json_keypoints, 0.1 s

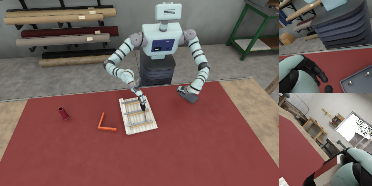R 641 -252 183, 37 22 -90, 85 31 43, 26, tips 8 20 104, 19 59 105, 4 59 105. L 482 99 54, -20 19 -96, 70 71 0, 2, tips 15 -29 90, 15 -50 92, 6 -37 62. Base. Camera 1255 -363 981, -66 10 -75, 13 99 1
{"right": {"points": [596.1, -278.5, 291.5, 621.1, -259.2, 173.5, 660.3, -244.6, 193.2], "thumb": [8.4, 19.8, 103.6], "index": [18.7, 58.6, 105.3], "middle": [3.7, 58.7, 104.6]}, "left": {"points": [505.9, 76.0, 169.8, 490.3, 107.0, 54.4, 474.6, 91.2, 54.4], "thumb": [14.8, -28.6, 90.3], "index": [15.1, -50.2, 91.9], "middle": [5.5, -36.8, 62.0]}, "base": [0.0, 0.0, 0.000]}

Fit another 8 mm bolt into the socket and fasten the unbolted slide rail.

{"right": {"points": [591.7, -278.6, 309.5, 622.8, -255.3, 194.9, 649.4, -245.7, 208.3], "thumb": [13.7, 41.8, 97.0], "index": [17.3, 42.7, 100.5], "middle": [3.9, 54.4, 103.1]}, "left": {"points": [505.8, 76.1, 169.5, 490.3, 107.2, 54.1, 474.5, 91.3, 54.1], "thumb": [14.7, -28.6, 90.3], "index": [15.7, -49.3, 92.0], "middle": [5.5, -36.8, 62.2]}}
